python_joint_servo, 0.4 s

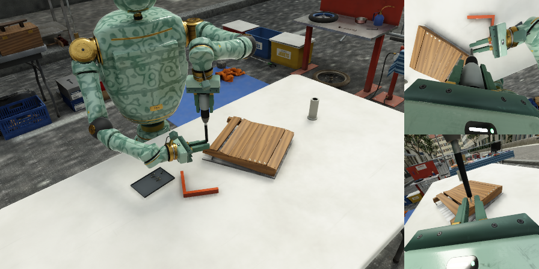R joints 42 6 -36 69 124 -71 117, 519 82 142, 0 99 -11, 100 0 0, 14. L joints 99 21 -75 86 138 -132 83, 520 89 297, 0 0 -100, -50 -87 0, 36. Torso joints 305. Base. Camera 1468 -292 893, -77 30 -57, 40 92 -6
right.servo_j([0.726, 0.113, -0.628, 1.198, 2.156, -1.239, 2.048])
right.gripper.move(0.014)
left.servo_j([1.723, 0.371, -1.312, 1.501, 2.406, -2.311, 1.455])
left.gripper.move(0.036)
torso.move(0.305)
base.move(0.000, 0.000, 0.000)

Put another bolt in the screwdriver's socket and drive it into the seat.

right.servo_j([0.724, 0.121, -0.627, 1.205, 2.158, -1.242, 2.049])
left.servo_j([1.753, 0.381, -1.317, 1.486, 2.440, -2.325, 1.448])
left.gripper.move(0.026)
